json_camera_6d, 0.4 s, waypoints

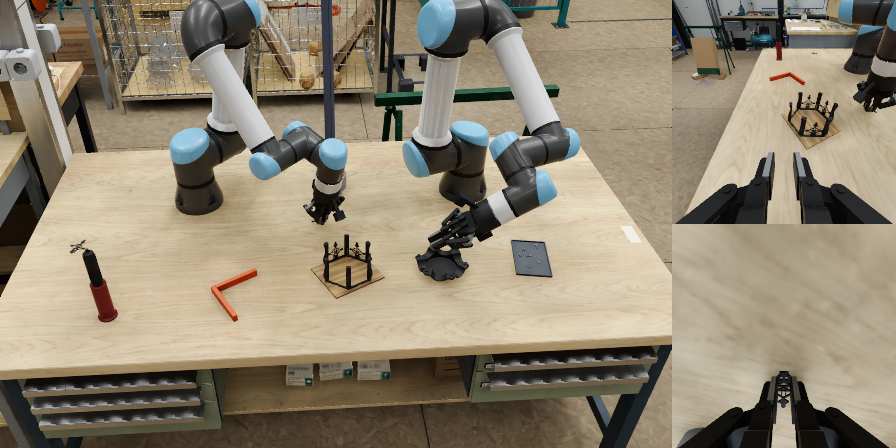R -43 -23 1898, -13 60 79, -87 32 -39, 13. L 254 39 1565, -84 46 30, -5 -61 79, 20. Camera 1168, -1 -79 -61
{"right": {"position": [-0.043, -0.023, 1.898], "rotation": [0.482, 0.737, -0.474, -0.866, 0.317, -0.387], "gripper": 0.013}, "left": {"position": [0.254, 0.039, 1.565], "rotation": [-0.544, -0.646, -0.536, -0.052, -0.611, 0.790], "gripper": 0.020}}

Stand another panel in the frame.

{"right": {"position": [-0.044, -0.034, 1.885], "rotation": [0.450, 0.739, -0.501, -0.886, 0.303, -0.350], "gripper": 0.010}, "left": {"position": [0.241, 0.030, 1.573], "rotation": [-0.551, -0.696, -0.460, -0.001, -0.551, 0.834], "gripper": 0.025}}
